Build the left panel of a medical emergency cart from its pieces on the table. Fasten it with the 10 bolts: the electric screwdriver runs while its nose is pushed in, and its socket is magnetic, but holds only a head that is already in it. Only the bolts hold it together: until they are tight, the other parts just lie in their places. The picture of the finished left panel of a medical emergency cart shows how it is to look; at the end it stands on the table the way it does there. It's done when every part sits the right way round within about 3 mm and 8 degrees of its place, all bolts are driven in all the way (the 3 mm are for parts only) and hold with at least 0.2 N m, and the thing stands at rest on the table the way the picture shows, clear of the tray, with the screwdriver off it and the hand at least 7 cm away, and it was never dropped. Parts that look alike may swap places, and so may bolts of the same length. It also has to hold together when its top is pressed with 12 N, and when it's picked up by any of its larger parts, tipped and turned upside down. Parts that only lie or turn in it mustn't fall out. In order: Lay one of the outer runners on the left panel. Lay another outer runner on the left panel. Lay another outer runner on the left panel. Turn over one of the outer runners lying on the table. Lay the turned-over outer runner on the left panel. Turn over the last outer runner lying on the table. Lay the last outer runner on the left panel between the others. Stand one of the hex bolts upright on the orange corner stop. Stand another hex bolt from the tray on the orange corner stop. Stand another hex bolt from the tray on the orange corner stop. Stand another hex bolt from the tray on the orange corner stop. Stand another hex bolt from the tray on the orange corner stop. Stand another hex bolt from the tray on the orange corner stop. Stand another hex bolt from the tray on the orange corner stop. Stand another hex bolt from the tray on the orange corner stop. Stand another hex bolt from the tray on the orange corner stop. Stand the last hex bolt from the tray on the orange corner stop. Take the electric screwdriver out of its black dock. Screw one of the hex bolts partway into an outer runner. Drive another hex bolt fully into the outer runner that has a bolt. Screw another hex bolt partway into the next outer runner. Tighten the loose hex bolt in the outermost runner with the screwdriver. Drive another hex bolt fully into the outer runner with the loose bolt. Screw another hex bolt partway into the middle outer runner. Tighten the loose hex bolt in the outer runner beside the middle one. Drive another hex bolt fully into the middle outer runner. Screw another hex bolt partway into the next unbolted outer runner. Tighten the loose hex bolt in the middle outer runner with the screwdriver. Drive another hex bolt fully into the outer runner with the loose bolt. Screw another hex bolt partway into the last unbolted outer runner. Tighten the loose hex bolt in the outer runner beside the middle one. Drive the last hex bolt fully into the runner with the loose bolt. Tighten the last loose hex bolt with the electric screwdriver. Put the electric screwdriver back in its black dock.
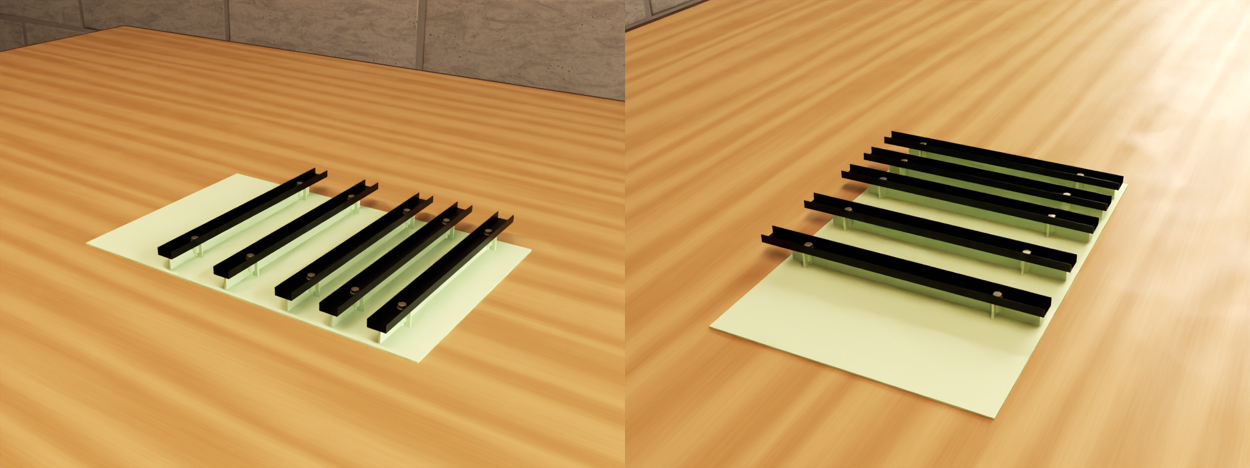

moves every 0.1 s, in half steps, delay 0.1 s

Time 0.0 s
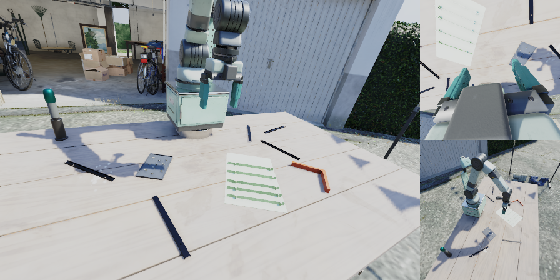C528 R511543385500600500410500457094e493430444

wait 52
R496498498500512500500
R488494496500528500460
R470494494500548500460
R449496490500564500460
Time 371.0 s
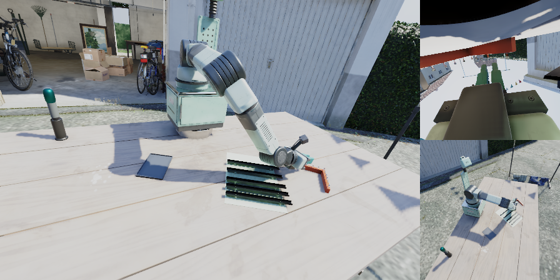C528 R615597411584536541457498590011e514513390

R500496482475504568500
R499500479474506570500
R501500476473508567500
R502502474475508563500
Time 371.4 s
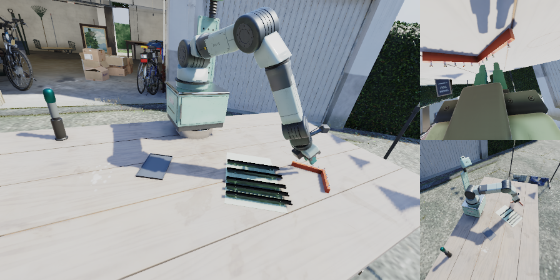C528 R615597407556578527463494593017e539484411

R504502478476506562500
R505500480475506559500
R503504486477506551500
R500506491479506541500
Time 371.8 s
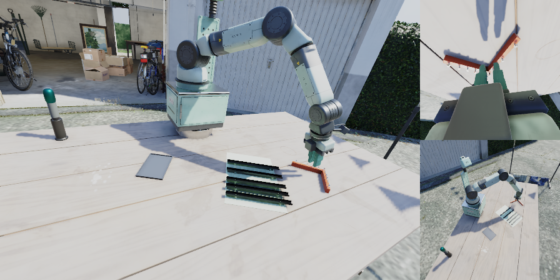C528 R616597403523597512469496595017e558483434

R498508495484504532500
R499508497488502523500
R498508499493502514500
R500506500496500509500
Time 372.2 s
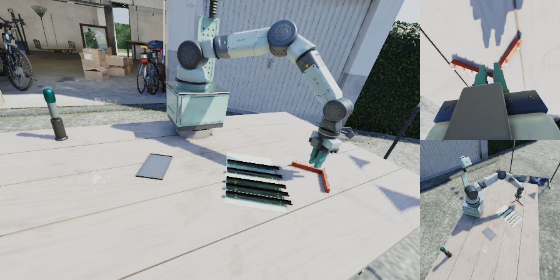C528 R616598402502600501473499596017e567492448

R500506500
hold
hold
R500502500
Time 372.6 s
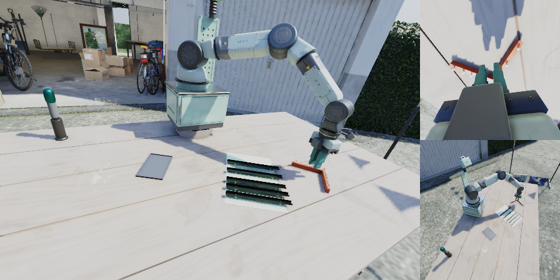C528 R616599402500600500473500596017e568494448

hold
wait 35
R500494500
R502474501
R499450497
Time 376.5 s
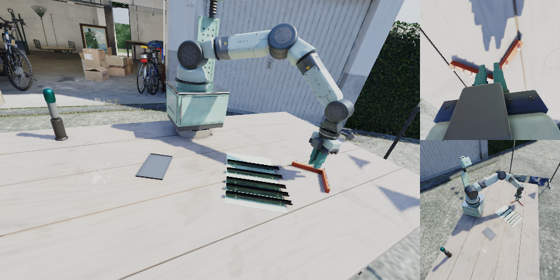C528 R616599402500600500473500596017e568493448

R489426486
R478416469500500500537
R463422448
R451434433
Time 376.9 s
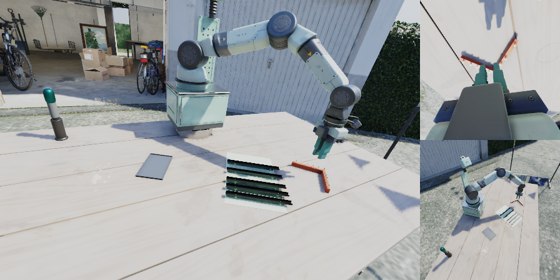C528 R613584398500600500473500596017e564483448

R443444422500498500500
R439452416
R436462414
R431470419
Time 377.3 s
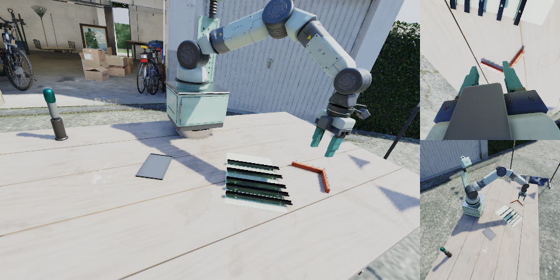C528 R601571382500600500472500596054e557475440

R422476423
R419480430
R417482434
R415486437
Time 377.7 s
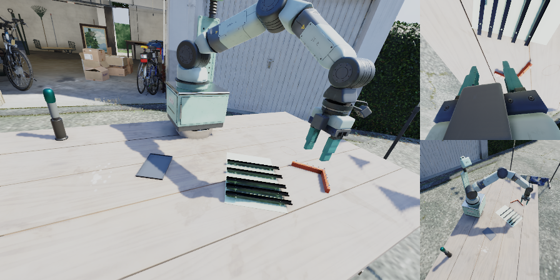C528 R582565363500600500472500596054e547471428

R413484441500498500500
R410482444e464490469
R409482445
R411486449
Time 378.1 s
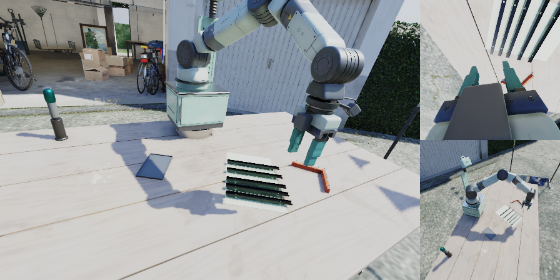C528 R563561351500600500471500596054e538469420

R406488451
R409490459
R402486460
R401486462
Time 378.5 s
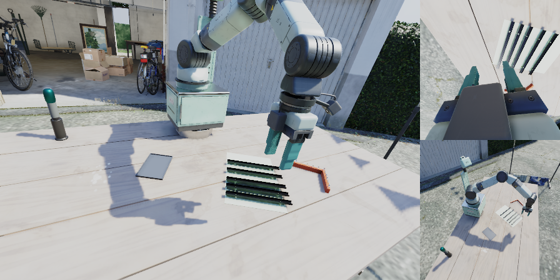C528 R542558340500600500471500596054e528467413

R396488462
R394490465500498500500
R393490473
R397490482
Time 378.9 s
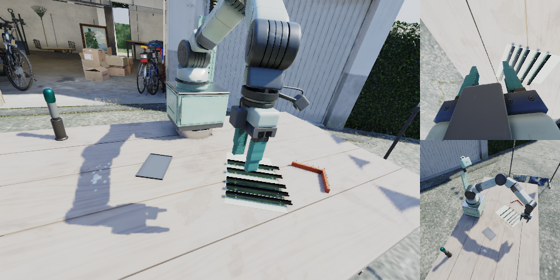C528 R521556333500600500470500596054e520466409

R394490483
R389492485
R393494491
R392492497
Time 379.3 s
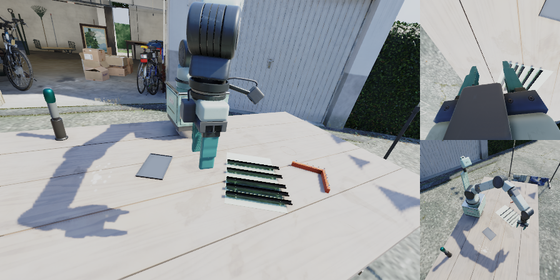C528 R498554330500600500470500595054e508465405

R393492504
R392492511499498502500
R395492512
R398492512
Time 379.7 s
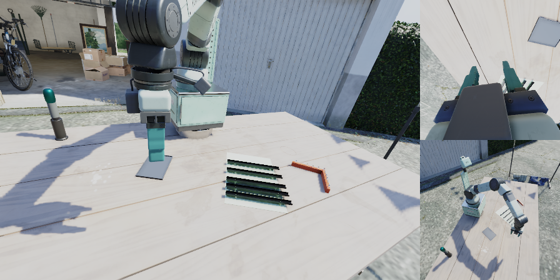C528 R474552331500600500470500595054e496463403

R393494518
R393494522
R394496528
R398496534
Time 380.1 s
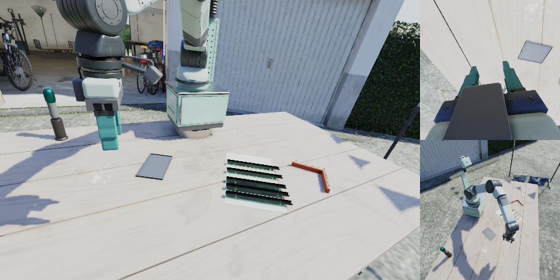C528 R450551335500600500469500595054e484462403

R400496539e454496506
R399494541
R400496544500498500500
R402496547
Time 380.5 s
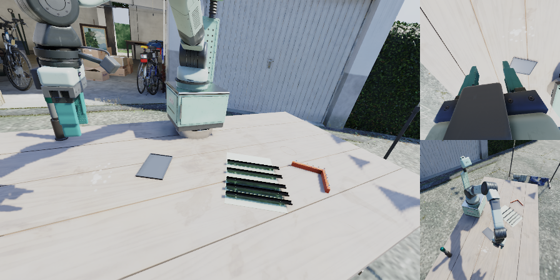C528 R428550343500600500469500595054e473461404

R404498553
R408498555
R408500559
R411500561
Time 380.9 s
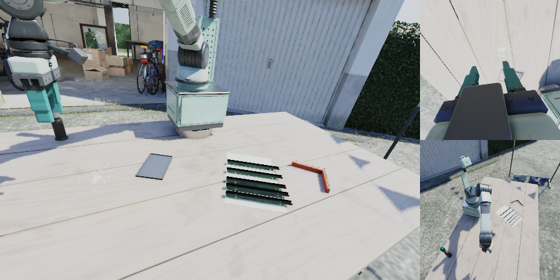C528 R404549356500600500468500595054e458460409

R415502567
R417504572
R426502572
R428500578
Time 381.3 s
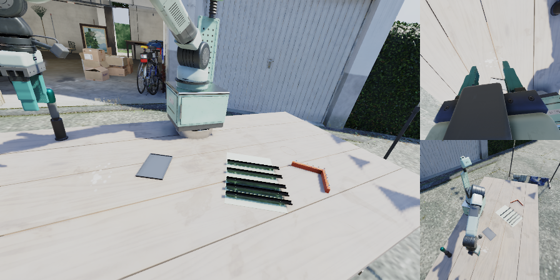C528 R385550371500600500468500595054e447459414

R433500576500498500500
R428500585
R434502588
R441504587
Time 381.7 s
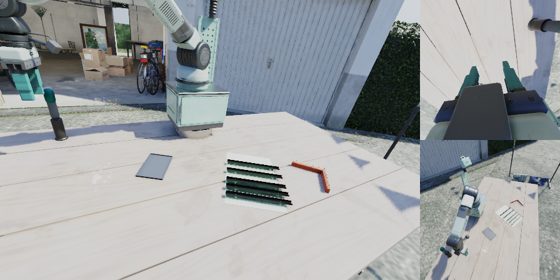C528 R370550389500600500468500595054e438459421

R443504592
R448506595
R457506590500498500500
R464506585e475500528
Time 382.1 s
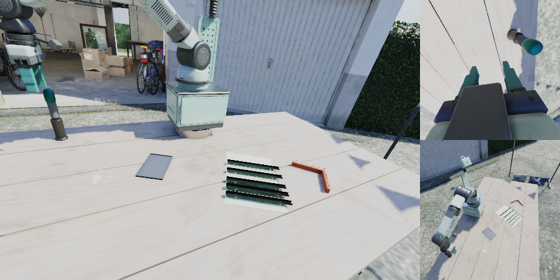C528 R358551410500600500467500595054e429458430

R470508574
R473508563
R481508547
R486508533502498501500
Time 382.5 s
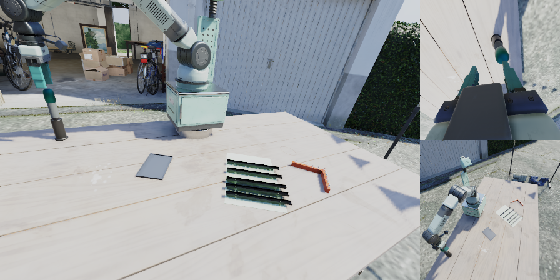C528 R352553425500600499467501594054e425459434

R493510519
R496510507
R496508503
R497504501
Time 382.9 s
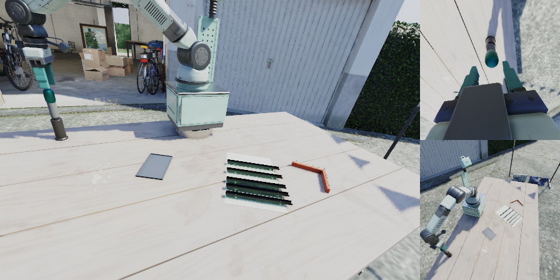C528 R351555429500600500466500594054e424460435

hold
hold
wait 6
R498504499
R496516500
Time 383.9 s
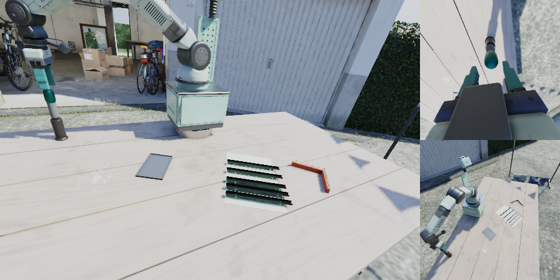C528 R350555429500600500466500594054e423460435

R492532503
R491546500
R494556499
R498552499
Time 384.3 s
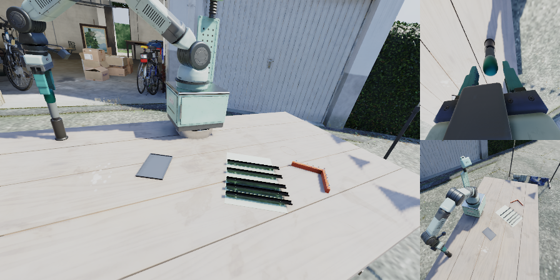C528 R349563429500600500466500594054e419465434

R502544501
R504530502
R503522504
R499516502
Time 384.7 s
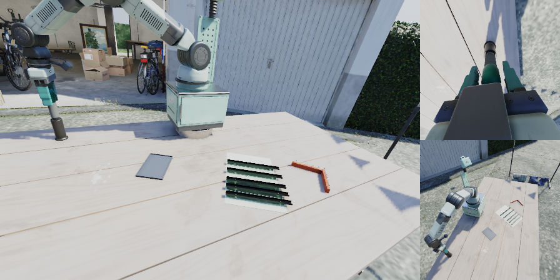C528 R349572429500600500466500594054e417469433

R498512499
R498508499
R500506500
hold
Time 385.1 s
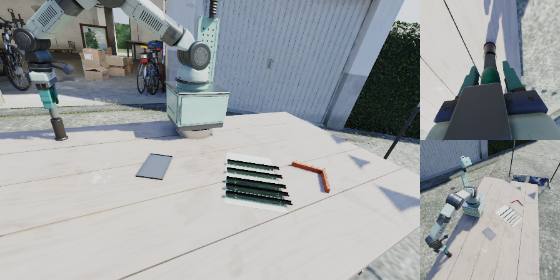C528 R349574429500600500466500594054e417470433

hold
R500500500500500500460
R500500500500500500460
R500500500500500500460
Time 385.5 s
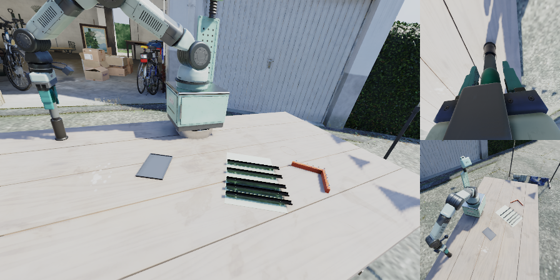C528 R349575429500600500466500594046e417470433

R500500500500500500462
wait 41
R500494500
R498472499
R498444499
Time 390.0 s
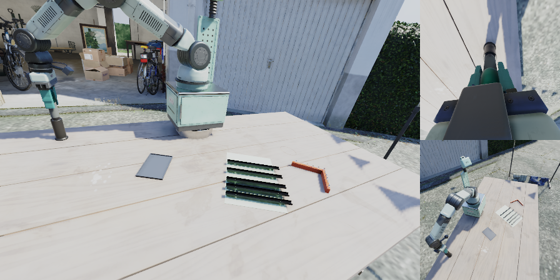C528 R349574429500600500466500594034e417470433

R498422499
R502412501
R501412503
R502414501
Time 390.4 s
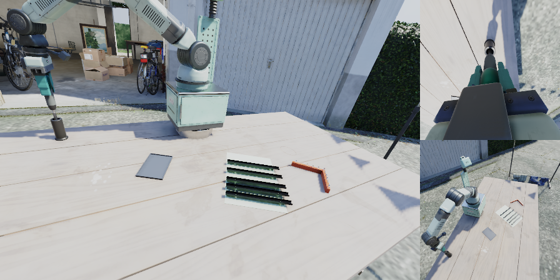C528 R349559429500600500466500594034e421462435

R505426494500496500500
R508444479500492500500
R515468452500488500500
R522482424500484500500
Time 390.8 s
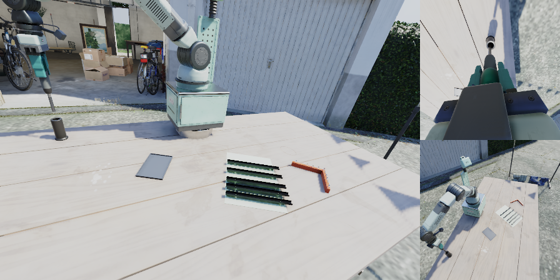C528 R350544427500600500463500593034e426456437

R533486407500482500500
R539486408500484500500
R543488401498486499500
R546492400498488499500
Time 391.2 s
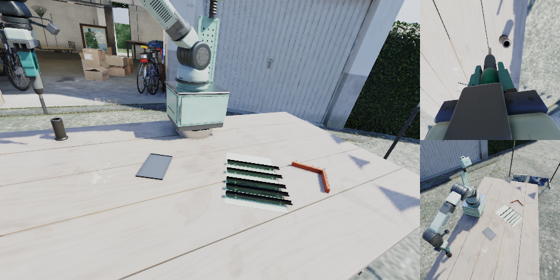C528 R357540409500600500452500588034e431456431

R552496405500490500500
R556498414500490500500
R559498413500490500500
R563498411500490500500
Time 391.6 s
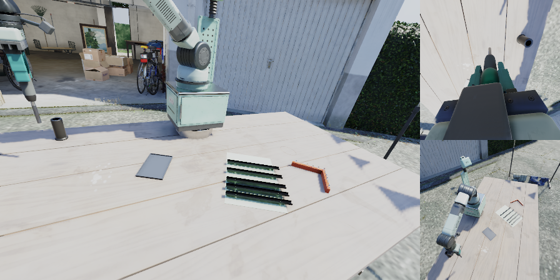C528 R368539388500600500445500583034e438457423

R569502416500490500500
R568502427500492500500
R572500424498492499500
R572496424498492499500e540510469
